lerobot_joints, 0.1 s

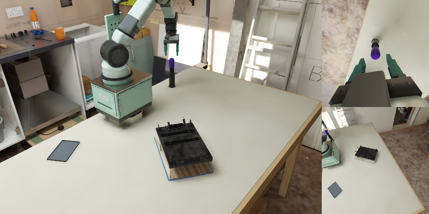R joints -70 39 34 101 -28 48 -7, -42 460 233, 0 1 -100, 82 57 0, 62. Camera 1074 -875 838, -59 64 -50, 75 66 -3
{"j1.pos": -70.1, "j2.pos": 38.8, "j3.pos": 34.2, "j4.pos": 101.4, "j5.pos": -27.5, "j6.pos": 48.3, "j7.pos": -7.3, "grip.pos": 66}

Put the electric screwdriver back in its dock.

{"j1.pos": -69.8, "j2.pos": 38.3, "j3.pos": 34.7, "j4.pos": 101.1, "j5.pos": -27.0, "j6.pos": 49.2, "j7.pos": -7.8, "grip.pos": 66}
